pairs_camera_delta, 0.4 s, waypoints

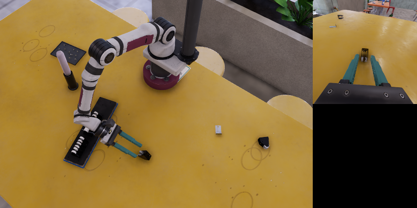R -79 179 1150, 81 54 23, -39 79 -48, 36. Camera 1875, 0 -52 -85

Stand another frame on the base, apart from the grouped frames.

position x=+8 y=+8 z=+9
